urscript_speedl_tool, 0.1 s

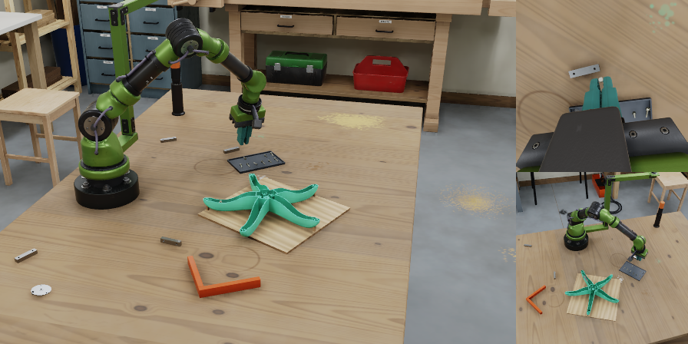R -51 763 1807, -16 94 30, 89 0 46, 6. Camera 809, 0 44 90, 100 1 0

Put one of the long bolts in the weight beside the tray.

speedl(in_tool([0.031, -0.017, 0.015, 0.06, 0.68, -0.09]), a=5)
rq_move(255)
